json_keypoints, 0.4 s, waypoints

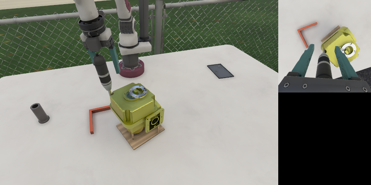R 391 -137 271, -6 12 -99, 39 92 9, 56. Camera 866 -125 561, -74 15 -65, 22 97 -4
{"arm": {"points": [398.8, -151.0, 390.3, 376.1, -171.5, 268.2, 405.9, -101.5, 274.8]}}

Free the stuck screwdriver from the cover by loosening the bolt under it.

{"arm": {"points": [434.7, -163.1, 389.1, 411.0, -184.4, 267.3, 440.7, -114.3, 273.2]}}
